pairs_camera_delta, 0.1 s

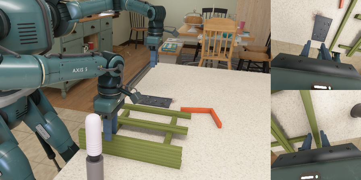R -72 127 718, -3 93 37, -29 34 -89, 30. L 81 -117 1075, -3 93 37, -29 34 -89, 34. Base. Camera 452, 2 -93 -36

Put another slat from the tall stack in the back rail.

R: grip=-30 | L: position x=+0 y=+0 z=+0 rotation rx=+0.1 ry=+0.0 rz=+0.0 | base forward=+0 left=+0 turn_left=+0.0
